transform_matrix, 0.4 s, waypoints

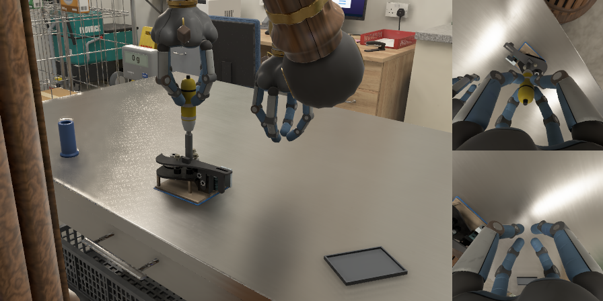R 664 -345 108, -1 0 -100, -34 -94 0, 28, tips 0 -24 179, 23 0 179, 0 23 179, -24 0 179. L 545 -152 217, 2 -3 -100, -85 52 -3, 25, tips 0 21 177, 23 0 178, -1 -24 177, -21 2 178. Base. Camera -404 -375 488, 92 14 -37, 15 -99 1
right matrix: 0.942 -0.336 -0.007 0.664 -0.336 -0.942 -0.001 -0.345 -0.006 0.003 -1.000 0.108; gripper: 0.028; thumb: 0.000 -0.024 0.179; index: 0.023 0.000 0.179; middle: 0.000 0.023 0.179; ring: -0.024 0.000 0.179
left matrix: -0.520 -0.854 0.016 0.545 -0.854 0.520 -0.030 -0.152 0.017 -0.029 -0.999 0.217; gripper: 0.025; thumb: 0.000 0.021 0.177; index: 0.023 0.000 0.178; middle: -0.001 -0.024 0.177; ring: -0.021 0.002 0.178
base: 0.000 0.000 0.000

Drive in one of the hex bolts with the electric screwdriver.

right matrix: 0.942 -0.336 -0.008 0.664 -0.336 -0.942 -0.001 -0.345 -0.007 0.003 -1.000 0.108; gripper: 0.027; index: 0.024 0.000 0.179; ring: -0.024 0.000 0.178
left matrix: -0.521 -0.853 0.014 0.544 -0.853 0.521 -0.027 -0.151 0.016 -0.026 -1.000 0.208; gripper: 0.000; thumb: 0.000 0.001 0.165; index: -0.007 0.004 0.158; middle: 0.004 0.008 0.158; ring: 0.010 -0.004 0.157
